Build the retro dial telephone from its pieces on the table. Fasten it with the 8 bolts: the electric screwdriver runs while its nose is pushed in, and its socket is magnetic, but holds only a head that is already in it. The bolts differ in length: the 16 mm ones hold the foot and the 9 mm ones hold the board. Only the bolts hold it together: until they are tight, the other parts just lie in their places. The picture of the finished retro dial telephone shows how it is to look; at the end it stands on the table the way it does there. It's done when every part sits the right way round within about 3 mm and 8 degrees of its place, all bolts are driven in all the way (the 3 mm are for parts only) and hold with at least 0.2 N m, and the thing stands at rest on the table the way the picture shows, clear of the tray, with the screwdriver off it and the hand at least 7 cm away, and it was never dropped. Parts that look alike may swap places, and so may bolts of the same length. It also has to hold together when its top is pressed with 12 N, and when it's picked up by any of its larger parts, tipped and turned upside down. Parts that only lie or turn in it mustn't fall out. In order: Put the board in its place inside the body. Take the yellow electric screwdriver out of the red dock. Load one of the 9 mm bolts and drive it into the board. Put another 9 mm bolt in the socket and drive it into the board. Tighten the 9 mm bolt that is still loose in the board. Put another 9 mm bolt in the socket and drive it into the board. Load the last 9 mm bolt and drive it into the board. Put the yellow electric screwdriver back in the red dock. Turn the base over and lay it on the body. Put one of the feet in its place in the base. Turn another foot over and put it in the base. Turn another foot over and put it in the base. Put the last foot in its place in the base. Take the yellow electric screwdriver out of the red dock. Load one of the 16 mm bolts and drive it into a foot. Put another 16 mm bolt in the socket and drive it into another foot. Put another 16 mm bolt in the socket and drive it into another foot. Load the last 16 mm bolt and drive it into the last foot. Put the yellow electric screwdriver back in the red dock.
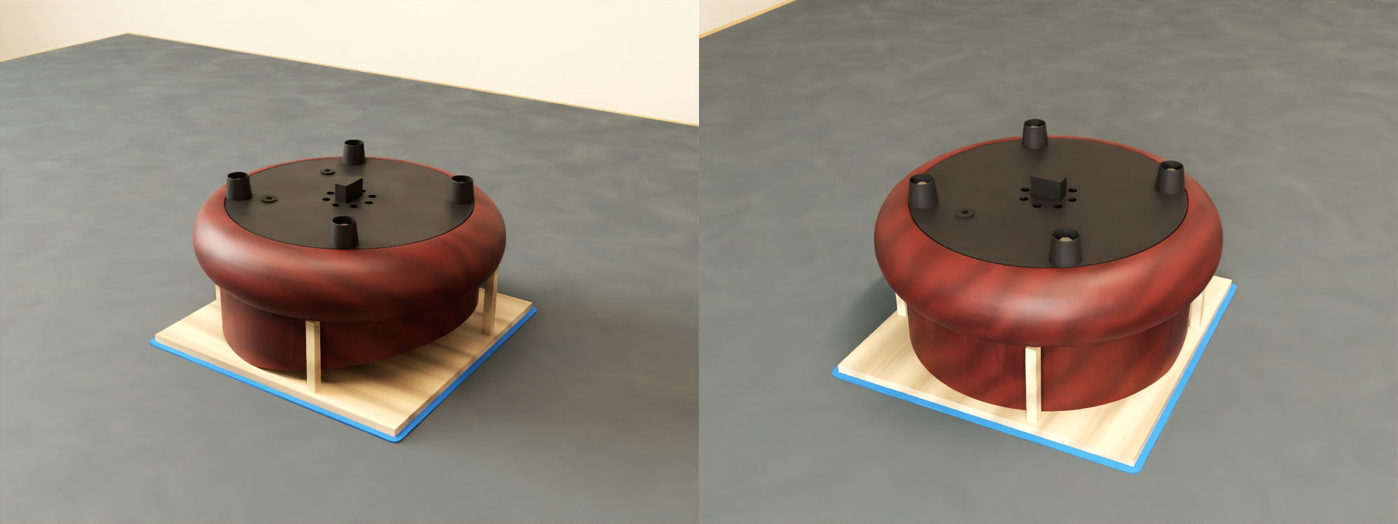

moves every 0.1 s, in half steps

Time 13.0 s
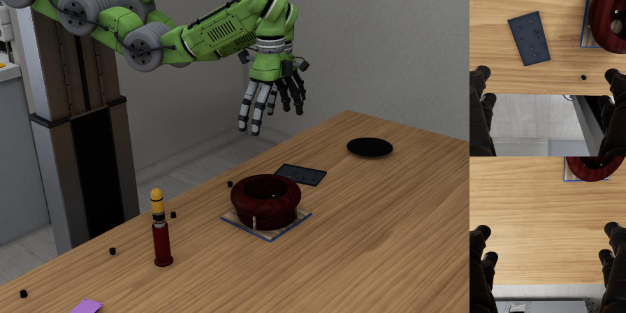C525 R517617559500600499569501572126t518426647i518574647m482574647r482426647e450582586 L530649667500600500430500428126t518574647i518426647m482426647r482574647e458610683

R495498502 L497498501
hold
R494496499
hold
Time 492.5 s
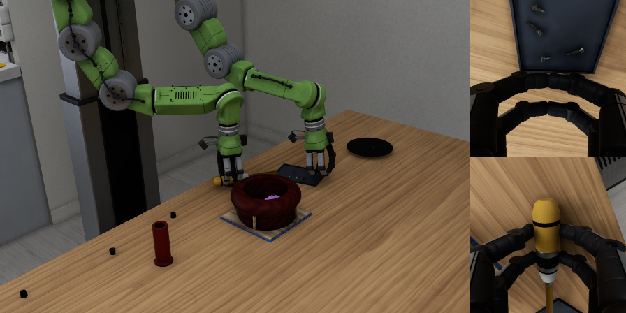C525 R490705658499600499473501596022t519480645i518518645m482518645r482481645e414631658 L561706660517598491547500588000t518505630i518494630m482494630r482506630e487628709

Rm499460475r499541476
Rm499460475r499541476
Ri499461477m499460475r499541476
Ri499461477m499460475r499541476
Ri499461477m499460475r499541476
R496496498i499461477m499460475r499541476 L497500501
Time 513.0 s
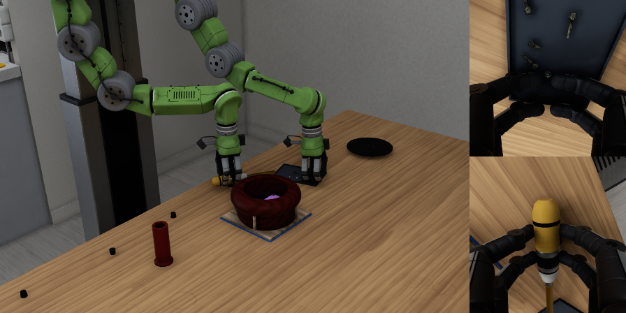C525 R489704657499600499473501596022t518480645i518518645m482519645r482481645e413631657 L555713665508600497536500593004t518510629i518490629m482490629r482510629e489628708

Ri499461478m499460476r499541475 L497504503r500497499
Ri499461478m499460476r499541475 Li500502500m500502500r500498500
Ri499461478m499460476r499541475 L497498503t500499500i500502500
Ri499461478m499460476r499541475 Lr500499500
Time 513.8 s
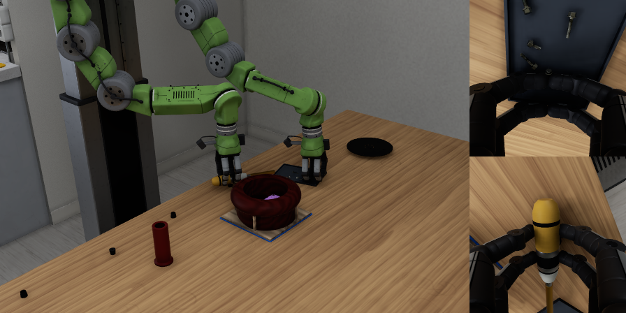C525 R489704657499600499473501596022t518480645i518518645m482519645r482481645e413631657 L555713666508600497536500593000t518507629i518493629m482494628r482507628e489627708

Ri499461478m499460476r499541475 Li500503499
Ri499461478m499460476r499541475 Lr500498500
Ri499461478m499460476r499541475
Ri499461478m499460476r499541475
Ri499461478m499460476r499541475 Lt500498500m500502500
Ri499461478m499460476r499541475 L496504500
Ri499461478m499460476r499541475
Ri499461478m499460476r499541475
Ri499461478m499460476r499541475
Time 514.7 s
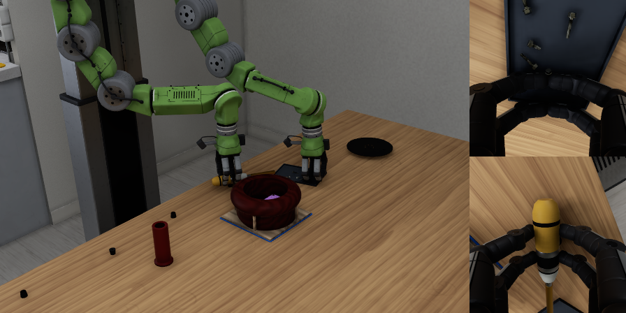C525 R489704657499600499473501596022t518480645i518518645m482519645r482481645e413631657 L555713666508600497536500593000t518507629i518493629m482494628r482507628e489628708

Ri499461478m499460476r499541475 Le506488496
Ri499461478m499460476r499541475e500504500
Ri499461478m499460476r499541475 Li500504498e503494497
Ri499461478m499460476r499541475e498508499
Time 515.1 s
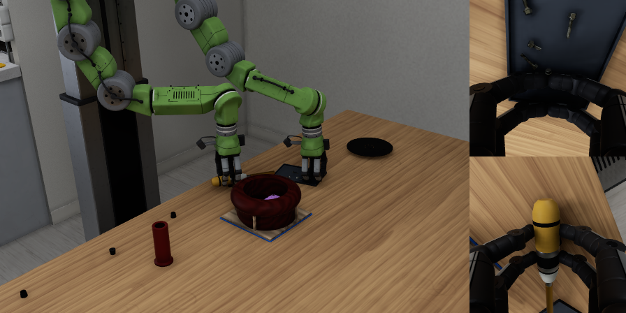C525 R489704657499600499473501596022t518480645i518518645m482519645r482481645e413631657 L555713666508600497536500593000t518507629i518493629m482494629r482507628e489627708

Ri499461478m499460476r499541475 Le503492497
Ri499461478m499460476r499541475 Lt500496498i500507496m500505498r500495498
Ri499461478m499460476r499541475 Lt500493496i500511493m500509495r500491495
Ri499461478m499460476r499541475 Li500512493m500510495r500490495
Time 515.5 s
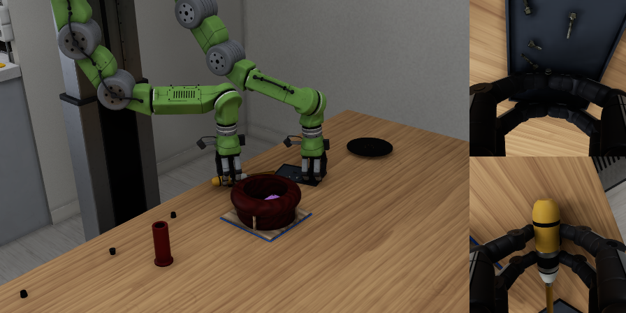C525 R489704657499600499473501596022t518480645i518518645m482519645r482481645e413631658 L555713666508600497536500593000t518507629i518493629m482494628r482506628e489626708

Ri499461478m499460476r499541475
Ri499461478m499460476r499541475
Ri499461478m499460476r499541475
Ri499461478m499460476r499541475
Ri499461478m499460476r499541475
Ri499461478m499460476r499541475
Ri499461478m499460476r499541475
Ri499461478m499460476r499541474 Li500512492
Ri499461478m499460476r499541474
Ri499461478m499460476r499541475
Ri499461478m499460476r499541475
Ri499461478m499460476r499541475
Ri499461478m499460476r499541474 L497504503
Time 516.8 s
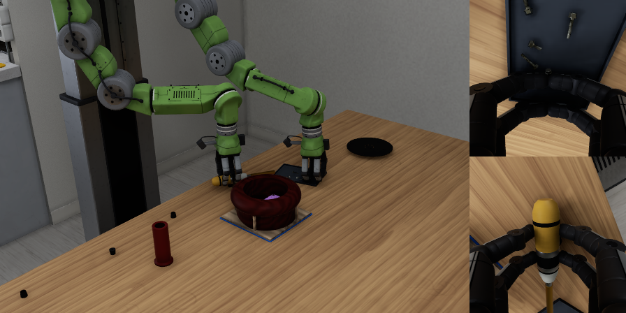C525 R489704657499600499473501596022t518480645i518518645m482519645r482481645e413631657 L555713665508600497536500593000t518507629i518493629m482494628r482506628e489626708

Ri499461478m499460476r499541474 L497500501
Ri499461478m499460476r499541475 L497490501
Ri499461478m499460476r499541475 L497480501r500490494
R504498502i499461478m499460476r499541475 L497472503500494500500
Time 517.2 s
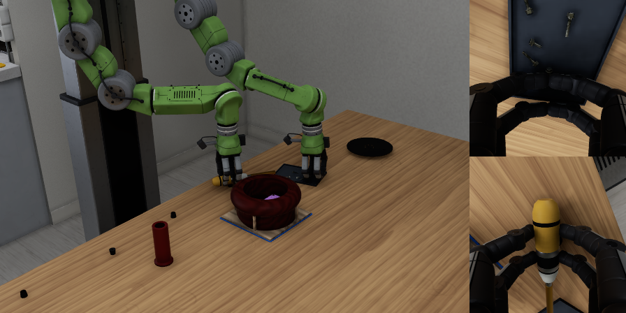C525 R489704657499600499473501596022t518480645i518518645m482519645r482481645e413631657 L555711666507600497535500594000t518507630i518494629m482494629r482506629e488626708

R510498502i499461478m499460476r499541474 L492470508501484503500t500492496
R521494503i499461478m499460476r499541474 L486478516500468504500
R531494503i499461478m499460476r499541474 L479488523499450506500i500510494m500510493r500489493
R540494505501500498500i499461478m499460476r499541475 L476496529500440509500t500493496i500511494m500511494r500489494
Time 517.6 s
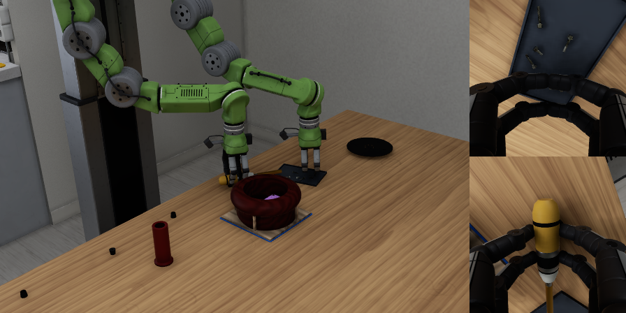C525 R495704658499600499473501596022t518480645i518518645m482519645r482481645e418629658 L552707670504600498506501600000t518505629i518495629m482494629r482506629e486627711

R489498500i499461478m499460476r499541475 L503500493501514498500
Ri499461478m499460476r499541474 L513502482
R482500496500500500500i499461478m499460476r499541474 Lm500511493r500488493
R498496499i499461478m499460476r499541474
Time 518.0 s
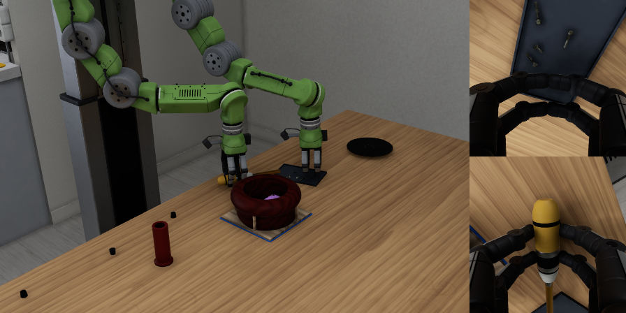C525 R493704657499600499473501596022t518480645i518518645m482519645r482481645e417629658 L553707668505600498518501598000t518505629i518495629m482494629r482506629e486627710

Ri499461478m499460476r499541475
Ri499461478m499460476r499541475
Ri499461478m499460476r499541474
Ri499461478m499460476r499541474
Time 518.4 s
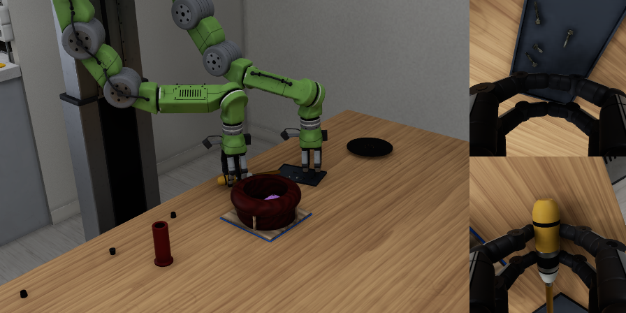C525 R493704657499600499473501596022t518480645i518518645m482519645r482481645e417629658 L553707668505600498518501598000t518505629i518495629m482494629r482506629e486627710

Ri499461478m499460476r499541474
Ri499461478m499460476r499541474
R502496501i499461478m499460476r499541474 L495496502500494500500
R508496506i499461478m499460476r499541474 L492494508499482502500
R518496508i499461478m499460476r499541474 L488494517498468504500
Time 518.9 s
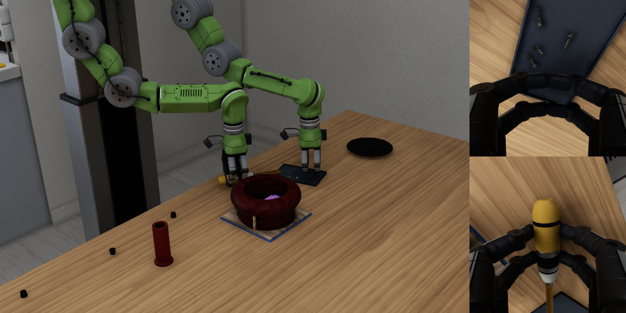C525 R494704658499600499473501596022t518480645i518518645m482519645r482481645e418629658 L553707669505600499512501599000t518505629i518495629m482494629r482506629e486627711

R532496508499500497500i499461478m499460476r499541474 L482496525499450506500
R539496506i499461478m499460476r499541474 L480500526501446507500
R537496506i499461478m499460476r499541474 L485500519500460504500
R531496505i499461477m499460476r499541474 L488500512501476503500
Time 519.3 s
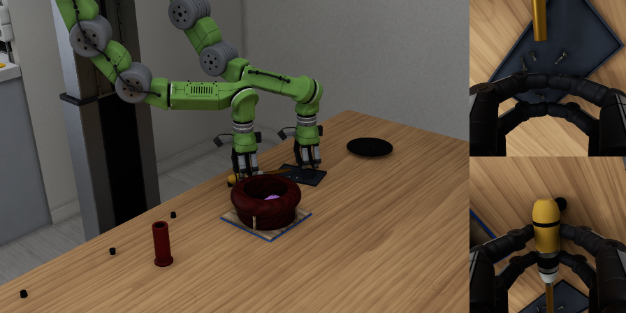C525 R502704659500600499473501596022t518480645i518518645m482519645r482481645e426626658 L549707674501600499477501597000t518505629i518495629m482494629r482506629e483628713

R521494503i499461477m499460476r499541474
R510494502501500498500i499461478m499460476r499541474 L496498500500498500500
R504496502i499461478m499460476r499541474
Ri499461478m499460476r499541474
